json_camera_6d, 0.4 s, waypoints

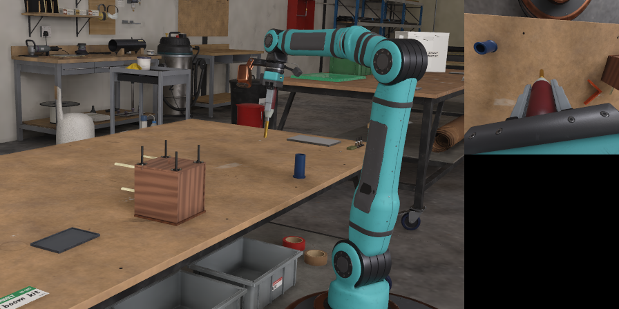R 128 -161 2095, -14 98 11, -28 7 -96, 34. Base. Camera 555, 3 -98 -21
{"arm": {"position": [0.128, -0.161, 2.095], "rotation": [0.949, 0.163, -0.271, -0.285, 0.070, -0.956], "gripper": 0.034}, "base": [0.000, 0.000, 0.000]}

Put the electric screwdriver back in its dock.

{"arm": {"position": [0.208, -0.157, 2.174], "rotation": [0.955, 0.122, -0.272, -0.288, 0.151, -0.946], "gripper": 0.000}, "base": [0.000, 0.000, 0.000]}
